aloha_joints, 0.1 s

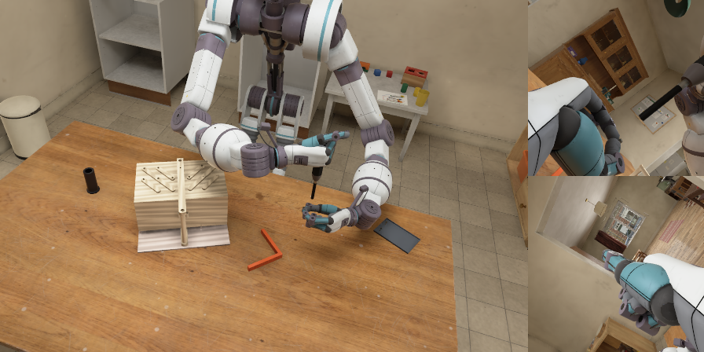R joints 69 -1 -50 77 125 -66 22, 551 342 454, -91 41 7, 41 91 2, 0, tips 84 118 99, 32 46 76, 7 44 71. L joints 16 37 -1 91 141 -49 -18, 632 298 197, 7 -100 7, -98 -8 -20, 0, tips 24 -50 133, 28 -66 135, 9 -55 82. Torso joints 516. Base. Camera 1587 381 1150, -74 -17 -65, -29 95 8
[0.277, 0.640, -0.016, 1.589, 2.466, -0.853, -0.310, 0.00, 0.024, -0.050, 0.133, 0.028, -0.066, 0.135, 0.009, -0.055, 0.082, 1.211, -0.012, -0.878, 1.338, 2.177, -1.145, 0.384, 0.00, 0.084, 0.118, 0.099, 0.032, 0.046, 0.076, 0.007, 0.044, 0.071, 0.516, 0.000, 0.000, 0.000]

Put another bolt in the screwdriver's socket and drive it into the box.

[0.232, 0.575, 0.050, 1.617, 2.476, -0.823, -0.201, 0.00, 0.025, -0.052, 0.132, 0.028, -0.063, 0.134, 0.009, -0.054, 0.083, 1.212, -0.011, -0.879, 1.338, 2.174, -1.146, 0.382, 0.00, 0.084, 0.118, 0.099, 0.032, 0.048, 0.074, 0.007, 0.047, 0.069, 0.516, 0.000, 0.000, 0.000]
